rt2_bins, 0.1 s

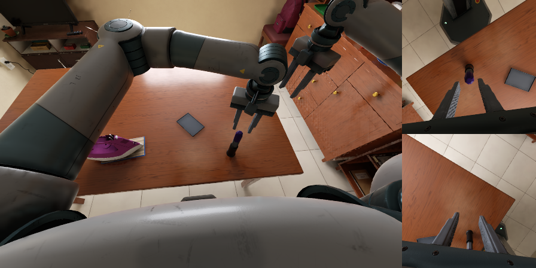R 523 -393 318, -1 1 -100, -93 -36 0, 50. L 405 -196 255, -1 -1 -100, 40 92 -1, 46. Base. Camera 122 -10 719, 50 -5 -86, -9 -100 0

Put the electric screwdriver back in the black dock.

1 128 128 128 128 128 128 155 128 128 128 128 128 128 163 128 128 128
